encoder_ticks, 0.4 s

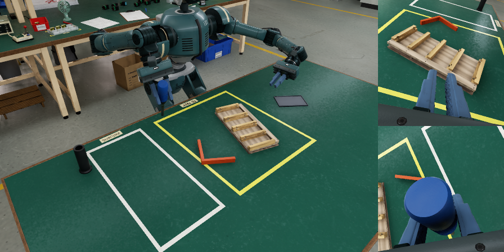R joints 134 68 -115 81 -81 83 25, 522 -471 1035, 42 2 -91, -22 -97 -12, 35. L joints 71 45 -68 79 -47 60 -68, 557 108 908, 8 -90 -42, -100 -9 0, 14. Torso joints 269. Base. Camera 1223 -915 1535, -63 49 -60, 62 78 -1
3568,2824,735,2967,1128,2992,2333,35,2851,2556,1275,2947,1508,2731,1277,14,269,0,0,2048

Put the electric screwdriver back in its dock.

3649,2831,667,2917,981,3118,2507,1,2852,2557,1275,2949,1508,2731,1279,14,268,0,0,2048
